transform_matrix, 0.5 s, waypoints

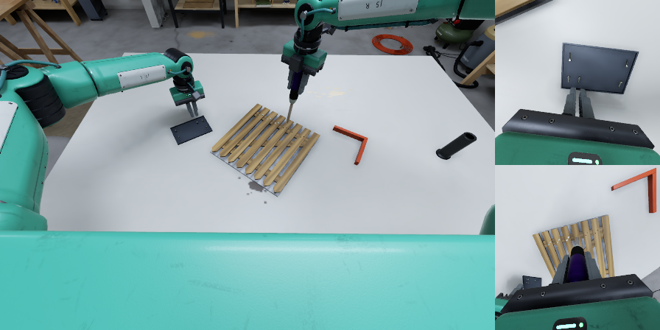R 659 -148 209, 0 -1 -100, -64 -77 0, 29. L 712 224 44, 0 0 -100, -43 90 0, 7. Base. Camera 125 1 611, 52 0 -86, 1 -100 0
right matrix: 0.766 -0.643 0.002 0.659 -0.643 -0.766 -0.006 -0.148 0.005 0.003 -1.000 0.209; gripper: 0.029
left matrix: -0.902 -0.431 -0.002 0.712 -0.431 0.902 0.000 0.224 0.001 0.001 -1.000 0.044; gripper: 0.007
base: 0.000 0.000 0.000

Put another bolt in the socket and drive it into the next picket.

right matrix: 0.766 -0.642 0.002 0.659 -0.642 -0.766 -0.005 -0.149 0.005 0.003 -1.000 0.210; gripper: 0.000
left matrix: -0.910 -0.415 0.005 0.713 -0.415 0.910 0.000 0.225 -0.004 -0.002 -1.000 0.044; gripper: 0.009
